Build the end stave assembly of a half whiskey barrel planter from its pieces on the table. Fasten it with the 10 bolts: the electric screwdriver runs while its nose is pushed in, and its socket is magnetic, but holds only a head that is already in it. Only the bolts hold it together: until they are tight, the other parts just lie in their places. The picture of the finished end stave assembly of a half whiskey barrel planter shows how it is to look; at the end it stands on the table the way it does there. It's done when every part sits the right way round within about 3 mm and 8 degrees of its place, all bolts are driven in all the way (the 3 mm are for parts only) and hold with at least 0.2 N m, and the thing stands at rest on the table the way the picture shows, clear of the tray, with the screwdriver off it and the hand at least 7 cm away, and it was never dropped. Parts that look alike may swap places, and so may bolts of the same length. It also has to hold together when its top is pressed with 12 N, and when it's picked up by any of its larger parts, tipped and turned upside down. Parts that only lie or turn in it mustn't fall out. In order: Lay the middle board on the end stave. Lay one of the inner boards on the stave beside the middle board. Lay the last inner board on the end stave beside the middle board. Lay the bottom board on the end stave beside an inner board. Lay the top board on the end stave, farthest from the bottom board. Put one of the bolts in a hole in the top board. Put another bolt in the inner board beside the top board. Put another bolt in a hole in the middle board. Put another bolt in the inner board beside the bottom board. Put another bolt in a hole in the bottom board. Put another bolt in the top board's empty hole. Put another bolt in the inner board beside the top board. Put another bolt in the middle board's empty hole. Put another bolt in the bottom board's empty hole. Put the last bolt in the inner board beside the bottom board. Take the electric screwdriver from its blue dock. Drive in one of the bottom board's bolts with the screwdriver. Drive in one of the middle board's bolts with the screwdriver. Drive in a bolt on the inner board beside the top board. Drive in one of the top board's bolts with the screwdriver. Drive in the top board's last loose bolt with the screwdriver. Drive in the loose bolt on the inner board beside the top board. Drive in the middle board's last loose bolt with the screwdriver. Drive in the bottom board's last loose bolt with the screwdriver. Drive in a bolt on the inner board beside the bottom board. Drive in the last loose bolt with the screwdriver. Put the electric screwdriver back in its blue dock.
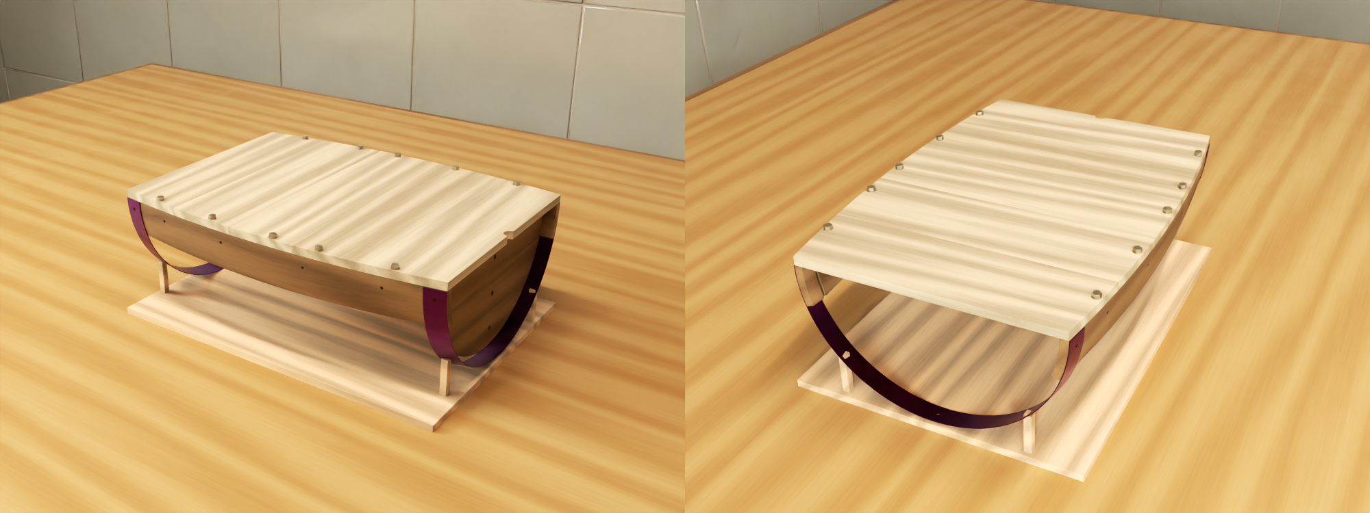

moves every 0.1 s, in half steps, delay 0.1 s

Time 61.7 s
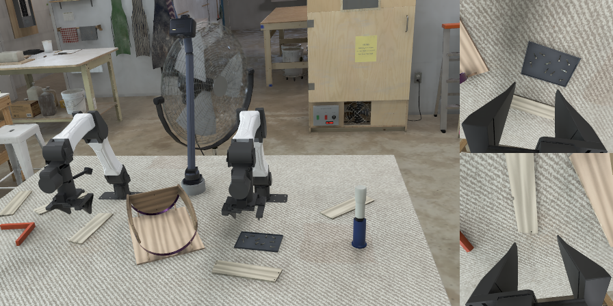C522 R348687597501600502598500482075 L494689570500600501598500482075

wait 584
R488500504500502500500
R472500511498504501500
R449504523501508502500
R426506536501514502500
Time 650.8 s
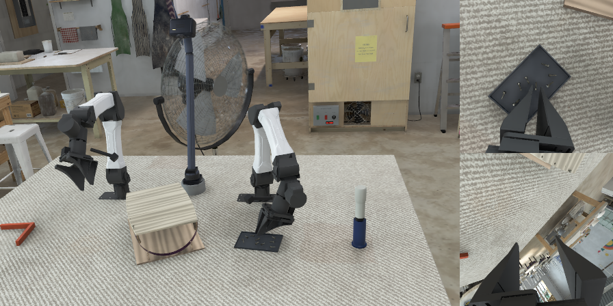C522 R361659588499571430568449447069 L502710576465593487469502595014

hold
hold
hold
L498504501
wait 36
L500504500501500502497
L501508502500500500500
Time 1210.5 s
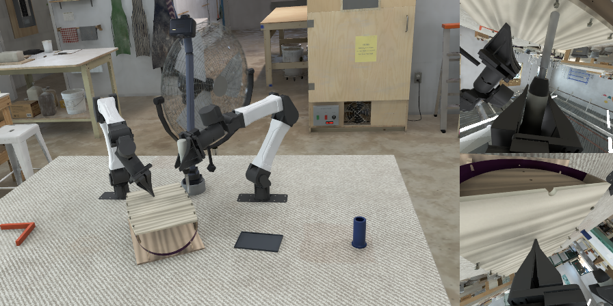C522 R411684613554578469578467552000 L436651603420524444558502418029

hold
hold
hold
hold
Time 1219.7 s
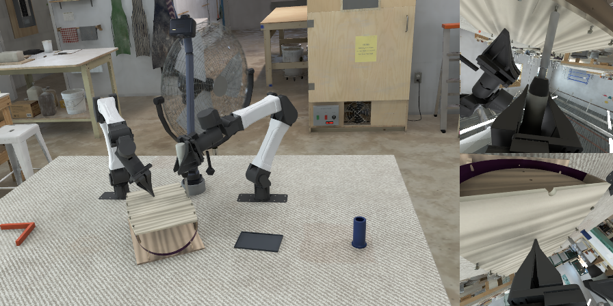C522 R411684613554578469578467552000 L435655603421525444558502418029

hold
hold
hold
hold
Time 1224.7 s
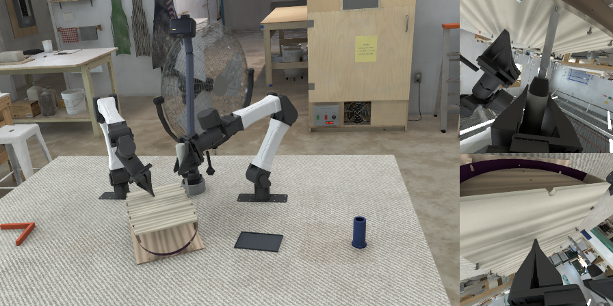C522 R411684613554578469578467552000 L435655603421525445558502418029

hold
hold
hold
hold
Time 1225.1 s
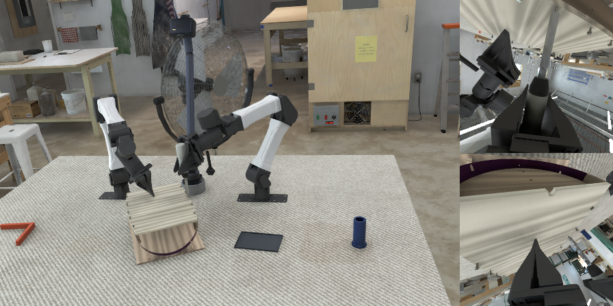C522 R411684613554578469578467552000 L435655603421525445558502418029

hold
hold
hold
hold
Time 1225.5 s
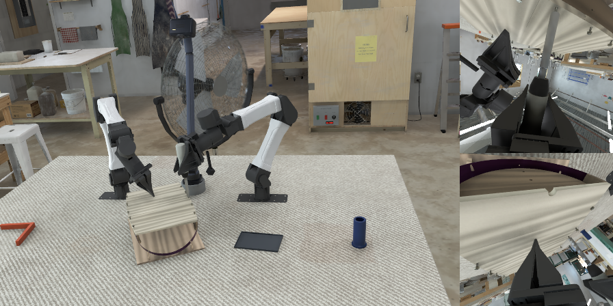C522 R411684613554578469578467552000 L435655603421525445558502418029

hold
hold
hold
hold
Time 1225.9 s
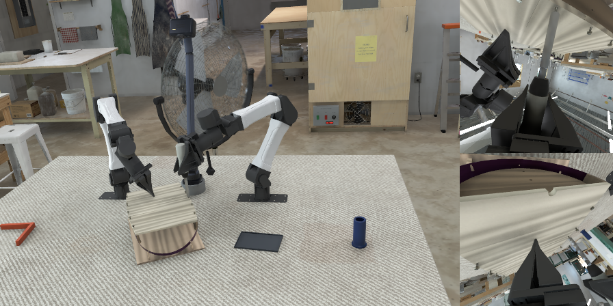C522 R411684613554578469578467552000 L435655603421525445558502418029

hold
hold
hold
hold
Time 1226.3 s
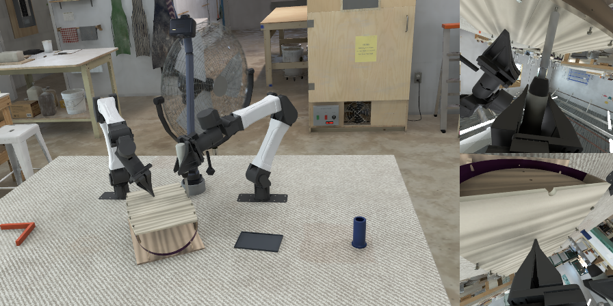C522 R411684613554578469578467552000 L435655603421525445558502418029

hold
hold
hold
hold
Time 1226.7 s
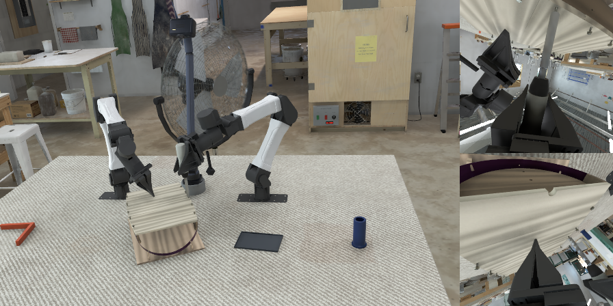C522 R411684613554578469578467552000 L435655603421525445558502418029

hold
hold
hold
hold
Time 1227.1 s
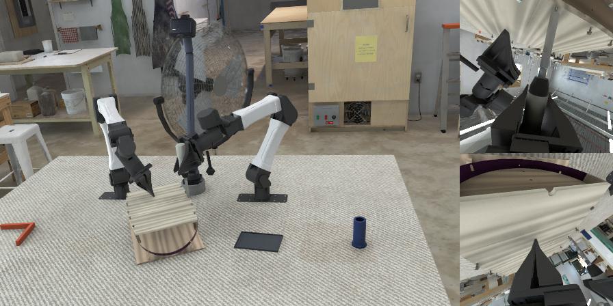C522 R411684613554578469578467552000 L435655603421525445558502418029

hold
hold
hold
hold
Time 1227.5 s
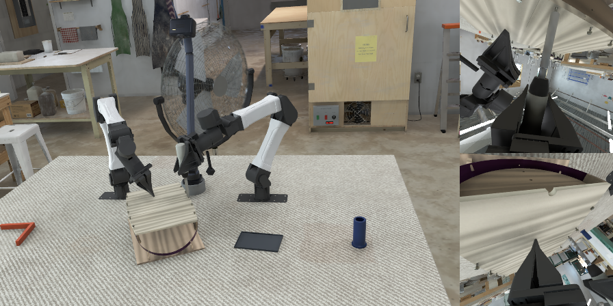C522 R411684613554578469578467552000 L435655603421525445558502418029

L498480496495500507500
L505498502500500504500
L512524505503500496500
L518552508509500486500
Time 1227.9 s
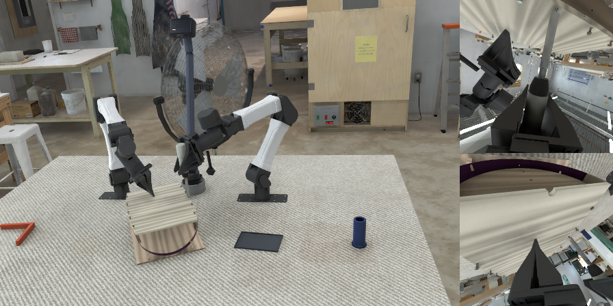C522 R411684613554578469578467552000 L435655603420525445558502418029

L523582513514500476500
L532610517522500465500
L538630520526500459500
L545644524530498454500
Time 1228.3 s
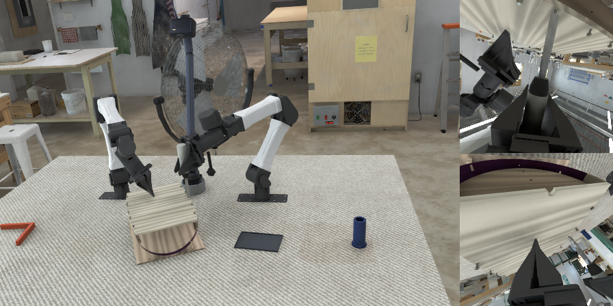C522 R411684613554578469578467552000 L435656604420525445557503418029

L546650525529498453500
L548648526
hold
hold
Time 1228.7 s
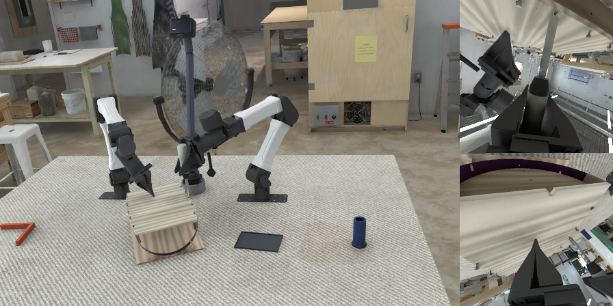C522 R411684613554578469578467552000 L436657604420524445557503418029

hold
hold
hold
hold
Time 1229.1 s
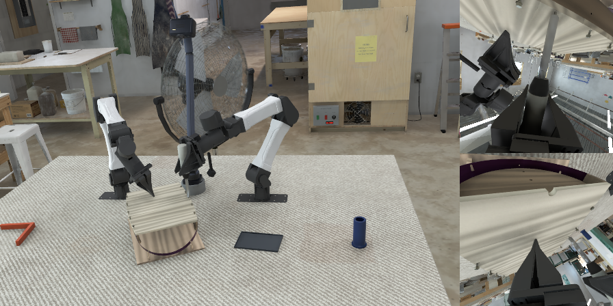C522 R411684613554578469578467552000 L436657604420524445557503418029

hold
hold
hold
hold
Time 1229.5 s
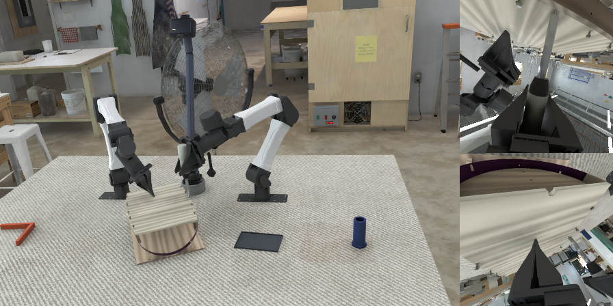C522 R411684613554578469578467552000 L436657604420524445557503418029

hold
hold
hold
hold
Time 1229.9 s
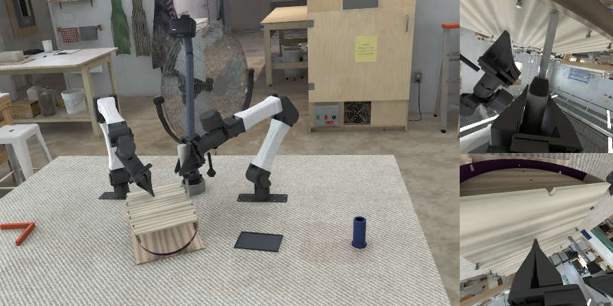C522 R411684613554578469578467552000 L436657604420524445557503418029

hold
hold
hold
hold
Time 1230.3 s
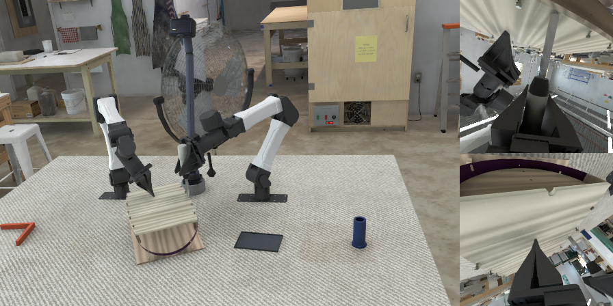C522 R411684613554578469578467552000 L436657604420525445557503418029

hold
hold
hold
hold
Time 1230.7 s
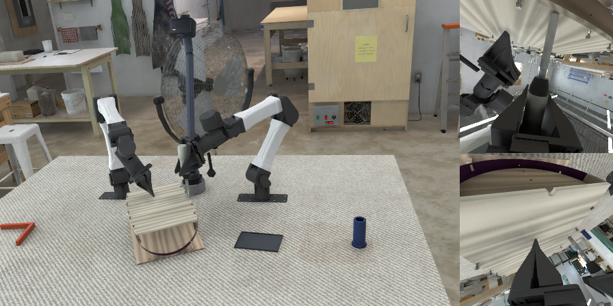C522 R411684613554578469578467552000 L436657604420525445557503418029

hold
hold
hold
hold
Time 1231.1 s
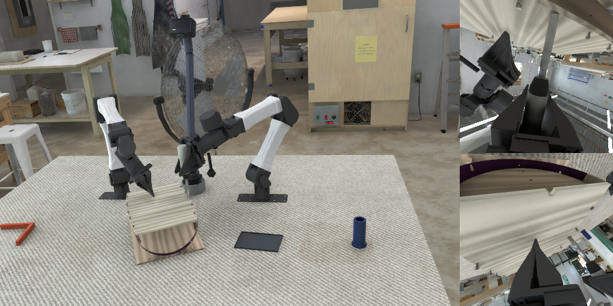C522 R411684613554578469578467552000 L435657604420525445557503418029

hold
hold
hold
hold
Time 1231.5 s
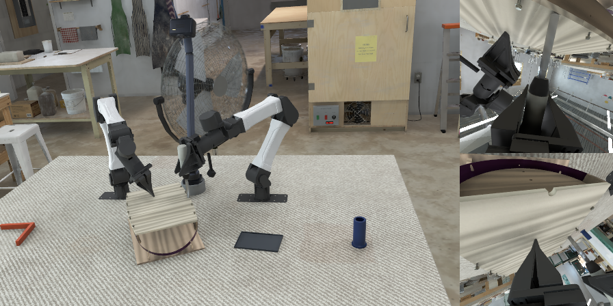C522 R411684613554578469578467552000 L435657604420525445557503418029

hold
hold
hold
hold
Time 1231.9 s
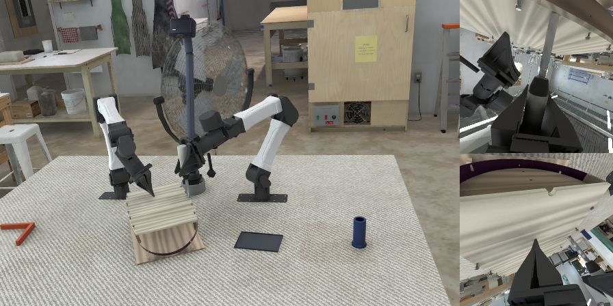C522 R411684613554578469578467552000 L435657604420525445557503418029

hold
hold
hold
hold
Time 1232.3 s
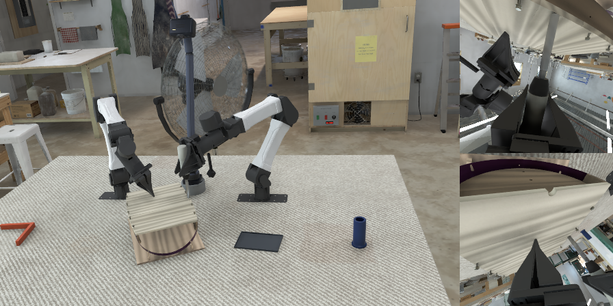C522 R411684613554578469578467552000 L436658604420525445557503418029

hold
hold
hold
hold
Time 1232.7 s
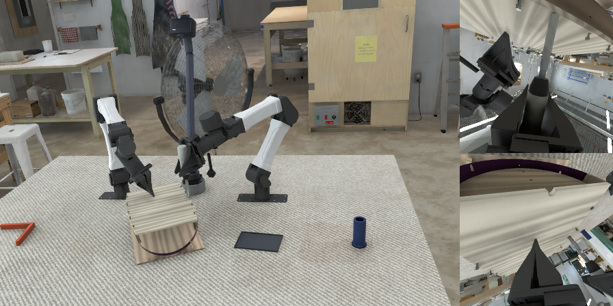C522 R411684613554578469578467552000 L436658604420525445557503418029

hold
hold
hold
hold
